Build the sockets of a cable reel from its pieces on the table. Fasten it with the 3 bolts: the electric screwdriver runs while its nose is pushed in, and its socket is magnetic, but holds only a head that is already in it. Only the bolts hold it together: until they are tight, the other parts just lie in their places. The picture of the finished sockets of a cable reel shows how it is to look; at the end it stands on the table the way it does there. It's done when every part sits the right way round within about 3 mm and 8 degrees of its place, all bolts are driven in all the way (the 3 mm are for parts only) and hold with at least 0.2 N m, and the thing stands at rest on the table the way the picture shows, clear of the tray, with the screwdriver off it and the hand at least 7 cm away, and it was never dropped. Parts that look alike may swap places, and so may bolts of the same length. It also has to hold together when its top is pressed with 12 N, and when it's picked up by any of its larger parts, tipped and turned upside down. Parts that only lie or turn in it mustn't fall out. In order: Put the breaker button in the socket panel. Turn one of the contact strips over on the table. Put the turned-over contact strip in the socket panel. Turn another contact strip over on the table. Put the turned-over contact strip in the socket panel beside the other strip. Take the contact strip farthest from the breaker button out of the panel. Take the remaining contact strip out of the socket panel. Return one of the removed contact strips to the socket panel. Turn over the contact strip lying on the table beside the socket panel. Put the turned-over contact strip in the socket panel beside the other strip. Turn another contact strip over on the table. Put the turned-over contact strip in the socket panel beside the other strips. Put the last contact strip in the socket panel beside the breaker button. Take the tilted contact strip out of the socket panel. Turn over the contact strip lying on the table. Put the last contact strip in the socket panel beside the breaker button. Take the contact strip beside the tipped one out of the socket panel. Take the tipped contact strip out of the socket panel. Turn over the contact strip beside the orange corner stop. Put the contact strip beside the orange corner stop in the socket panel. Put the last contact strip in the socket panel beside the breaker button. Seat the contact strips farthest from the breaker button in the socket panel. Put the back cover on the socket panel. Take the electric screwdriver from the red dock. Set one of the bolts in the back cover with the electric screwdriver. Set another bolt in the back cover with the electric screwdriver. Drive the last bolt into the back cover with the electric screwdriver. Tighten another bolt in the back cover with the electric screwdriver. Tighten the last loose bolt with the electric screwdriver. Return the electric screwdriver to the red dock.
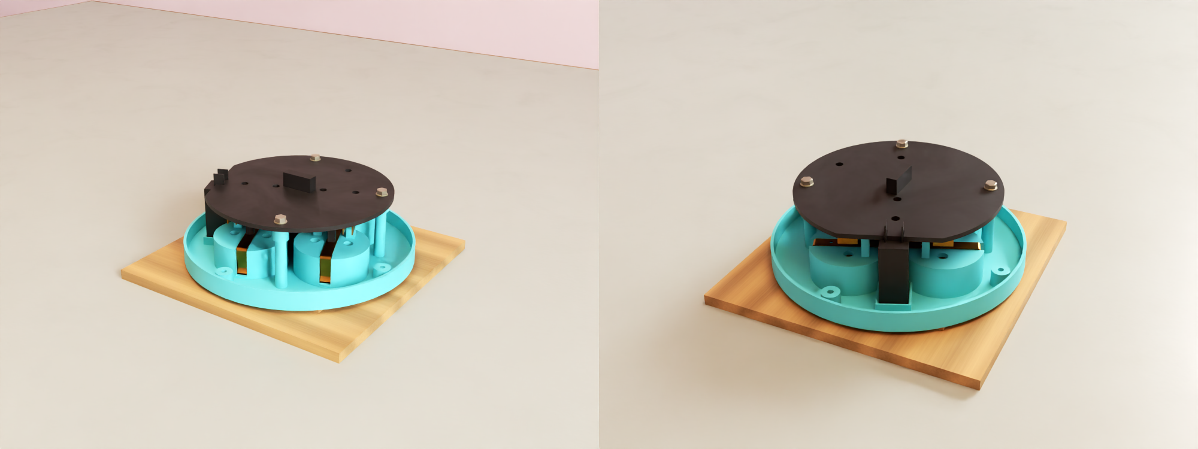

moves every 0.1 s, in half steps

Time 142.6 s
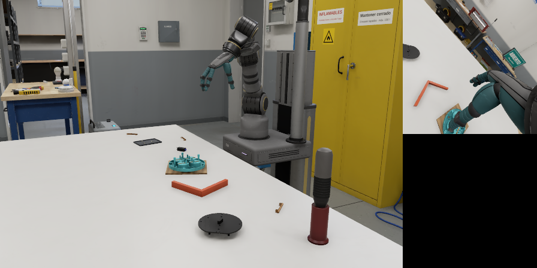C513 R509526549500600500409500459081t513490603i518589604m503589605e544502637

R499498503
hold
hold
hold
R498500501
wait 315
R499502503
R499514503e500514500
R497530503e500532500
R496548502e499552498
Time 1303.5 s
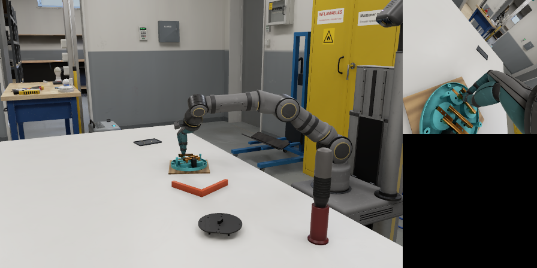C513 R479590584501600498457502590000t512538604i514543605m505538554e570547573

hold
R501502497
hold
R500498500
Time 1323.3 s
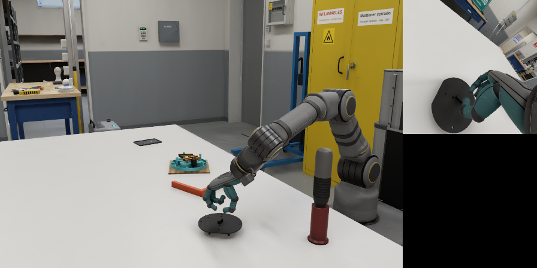C513 R506594460500600500414500550008t515525590i515554591m505536562e588534501

R500514500
R500524500500502500500
R500532500499504498500
R500532500
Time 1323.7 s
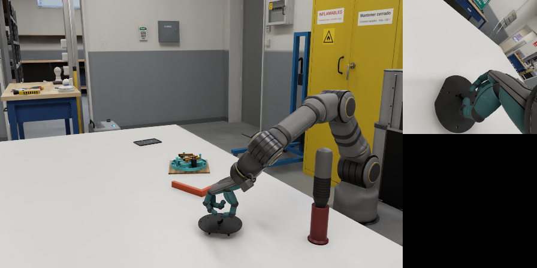C513 R506597460500600500414500552008t515525590i515554591m505536562e588534500

R500528500
R500522500
R500512500498500501500
hold
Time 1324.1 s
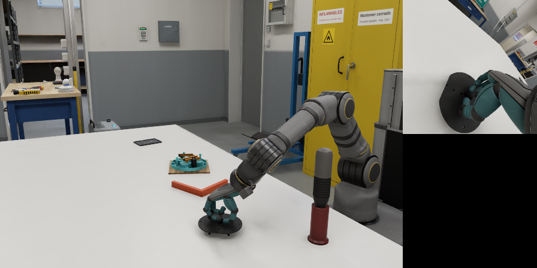C513 R506601460501600500415501552008t515525590i515554591m505536562e587535499

hold
R499500503
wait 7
R500500500i500500501
R500502500t500501500
Ri500499500
Rt500504499i500497499m500500498
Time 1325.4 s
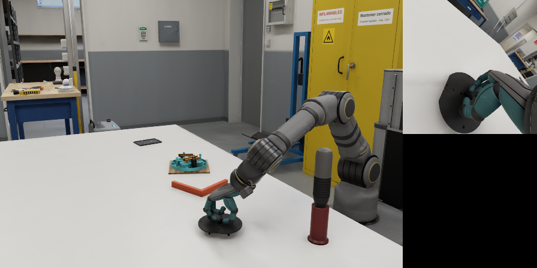C513 R506601460500600499415501552007t515526590i515553591m505536562e587535499

R500500500t501504498i501496498m500500497
Rt500504498
Ri500497499m500500497
R499500503t500502500i500498500m500500497
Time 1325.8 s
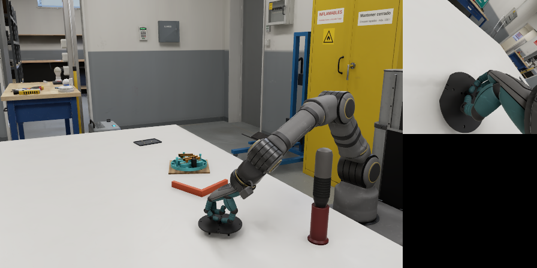C513 R506601460501600499415501552000t515530588i515549590m506536558e587535499

Ri500498500
R499502503t500502500m500500497
Ri500499500
Ri500499500m500500498
Rm500501498
R500502500t500503500i500498500
hold
Ri500498500m500501499
R498502501i500497499
